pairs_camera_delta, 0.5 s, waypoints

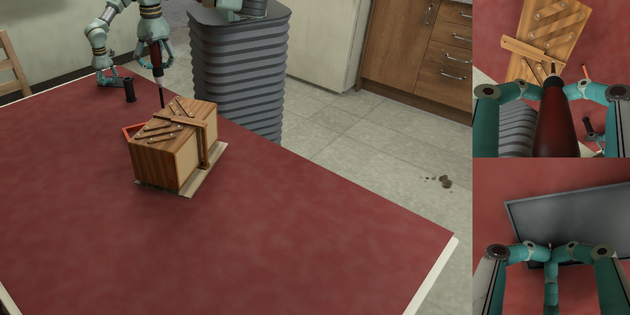R -614 -350 1821, 0 79 61, 67 45 -58, 2, tips 0 -10 132, 8 4 132, -7 4 131. L -232 -271 1151, 2 81 59, -85 32 -41, 25, tips 0 23 132, 18 -9 131, -17 -8 132. Base. Camera 835, -1 -79 -61

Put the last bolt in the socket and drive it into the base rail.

R: position x=+5 y=-18 z=-18 rotation rx=+0.4 ry=+3.2 rz=+2.4 grip=+8 thumb thumb_x=+0 thumb_y=-4 thumb_z=+0 index index_x=+3 index_y=+2 index_z=+0 middle middle_x=-4 middle_y=+2 middle_z=+0 | L: position x=+0 y=-1 z=+0 grip=-15 thumb thumb_x=+0 thumb_y=-16 thumb_z=-12 index index_x=-17 index_y=+15 index_z=-15 middle middle_x=+14 middle_y=+9 middle_z=-11 | base forward=+0 left=+0 turn_left=+0.0
